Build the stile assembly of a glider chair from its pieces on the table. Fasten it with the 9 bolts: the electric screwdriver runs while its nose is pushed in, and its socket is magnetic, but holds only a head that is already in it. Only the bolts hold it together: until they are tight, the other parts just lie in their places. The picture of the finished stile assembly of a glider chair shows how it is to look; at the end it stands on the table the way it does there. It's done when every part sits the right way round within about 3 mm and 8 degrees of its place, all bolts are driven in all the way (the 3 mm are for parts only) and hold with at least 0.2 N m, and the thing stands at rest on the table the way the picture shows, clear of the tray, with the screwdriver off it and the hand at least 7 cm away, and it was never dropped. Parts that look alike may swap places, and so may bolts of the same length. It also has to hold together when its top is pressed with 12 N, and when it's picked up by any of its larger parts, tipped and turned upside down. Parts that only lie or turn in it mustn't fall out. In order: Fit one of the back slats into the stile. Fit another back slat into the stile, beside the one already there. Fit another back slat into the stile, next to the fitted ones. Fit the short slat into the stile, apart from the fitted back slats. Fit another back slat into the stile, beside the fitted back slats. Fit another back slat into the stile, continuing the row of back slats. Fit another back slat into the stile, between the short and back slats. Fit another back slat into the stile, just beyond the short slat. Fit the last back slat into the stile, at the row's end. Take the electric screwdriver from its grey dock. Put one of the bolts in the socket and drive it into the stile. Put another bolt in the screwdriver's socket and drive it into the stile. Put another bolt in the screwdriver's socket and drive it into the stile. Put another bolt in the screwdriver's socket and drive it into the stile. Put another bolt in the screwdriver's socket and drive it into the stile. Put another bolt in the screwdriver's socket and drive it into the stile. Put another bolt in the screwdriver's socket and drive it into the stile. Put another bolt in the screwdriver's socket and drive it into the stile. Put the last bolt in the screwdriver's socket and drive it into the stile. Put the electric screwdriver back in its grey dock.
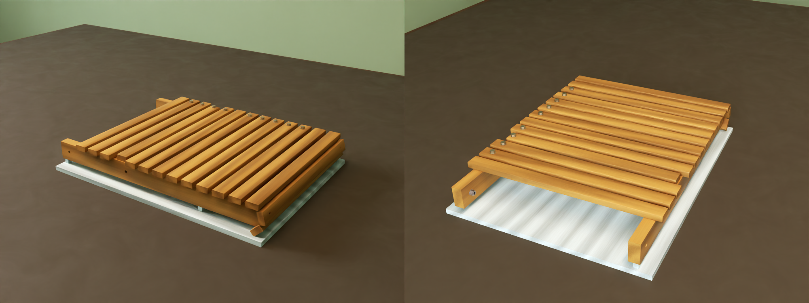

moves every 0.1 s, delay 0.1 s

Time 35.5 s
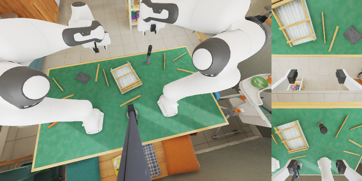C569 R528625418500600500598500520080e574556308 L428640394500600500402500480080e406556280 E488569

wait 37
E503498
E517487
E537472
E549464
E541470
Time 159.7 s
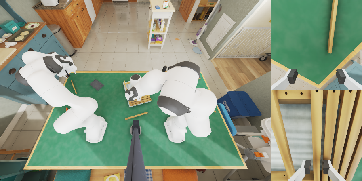C559 R503711364504600500528499404024e542574300 L309710427507599491419500441080e362600344 E500560

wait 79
L500500500500500500460
R500498500 L499501497501500501460e497498496
R500495500 L498503492502501502460
R500489500 L495506485503501503460
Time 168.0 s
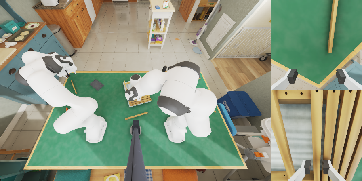C559 R503711364504600500528499404024e542574300 L309710427506599491419500441080e362599344 E500560

R501484500 L494509480504501505463
R500481500 L493512477504501505500
R500482500 L495514480503501504500
R499485500 L497514488502501502500
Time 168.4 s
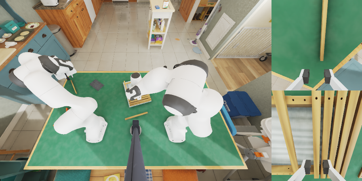C559 R503705364504600500528499404024e547571299 L307714419500600497418498442026e361595340 E500560

R499490501 L500514495501501501500
R500495500 L500513498
R500498500 L500510500
L500505501
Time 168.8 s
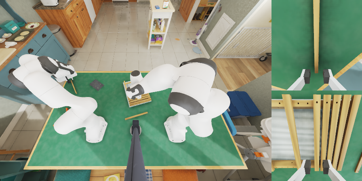C559 R503701364504600500528499404024e551568298 L306719415498600499418497443026e360597340 E500560

L500503500
L500501500
hold
hold
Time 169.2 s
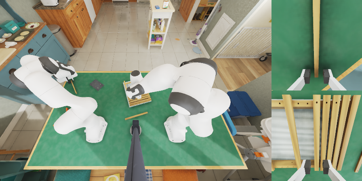C559 R503700364504600500528499404024e551568298 L306721415497600498418497443026e360598340 E500560

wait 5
L500500500500500500474
hold
hold
hold
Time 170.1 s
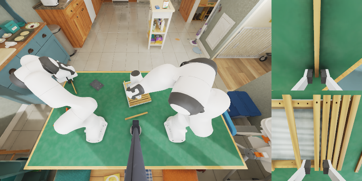C559 R503700364504600500528499404024e551568298 L306721415497600499418497443008e360598340 E500560

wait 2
L500498500
L500495500
L500490500
L502483500
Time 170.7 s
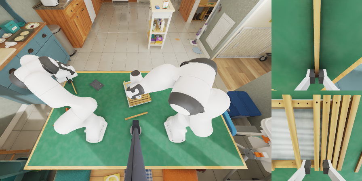C559 R503700364504600500528499404024e551568298 L306720415497600499418497443007e360597340 E500560

L506478500500500498500
L513474502501500496500
L522475503502501494500
L534476504504501492500
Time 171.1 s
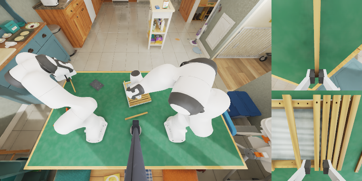C559 R503700364504600500528499404024e551568298 L309712415500600500418500443007e362592337 E500560

L542478504505501490500
L547479504505502488500
L548479504505502487500
L549480504505502487500e507485484
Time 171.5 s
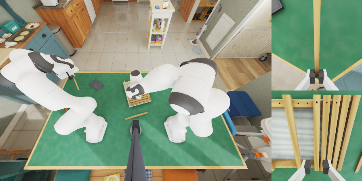C559 R503700364504600500528499404024e551568298 L325702417513599506417514445007e367583331 E500560

R500498501500499500500 L550481505505502487500
R499494503500496500500 L550482505505502487500
R497487507500492500503 L550482505505502487500
R494480512499486501500 L550482504506501487500
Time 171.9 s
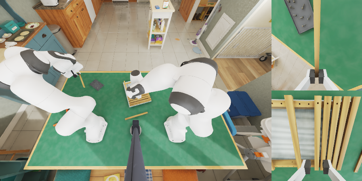C559 R502699365504600500530499405024e552568298 L346694419531594513420533449007e371576325 E500560

R492472517499481501500 L550482505506501487500
R491467521499477501500 L550483505506502487500
R489464523499474501500 L550484505506502487500
R489464524499473501500 L551485504506502487500e506494493
